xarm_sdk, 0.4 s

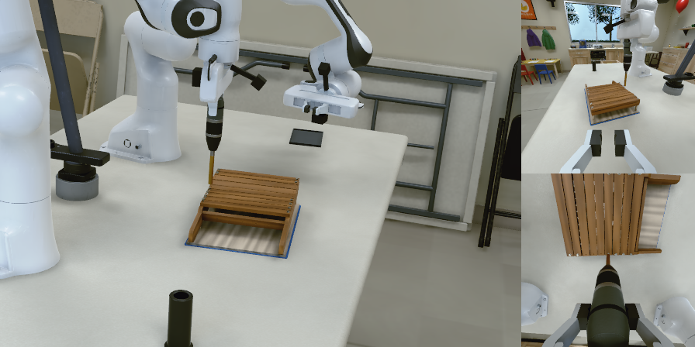R 329 8 261, 0 0 -100, 11 -99 0, 37. L 488 343 194, -20 -98 -7, -98 20 0, 14. Camera 830 -1692 751, -21 92 -34, 97 25 8
right.set_servo_cartesian([328.7, 7.8, 260.8, -179.8, -0.2, 6.5])
right.set_gripper_position(388)
left.set_servo_cartesian([487.8, 342.9, 193.9, 175.9, -86.1, -97.6])
left.set_gripper_position(145)

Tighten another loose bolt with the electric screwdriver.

right.set_servo_cartesian([328.2, 6.7, 256.0, -179.8, -0.2, 6.5])
right.set_gripper_position(13)
left.set_servo_cartesian([487.8, 342.8, 193.9, 175.6, -86.1, -97.4])
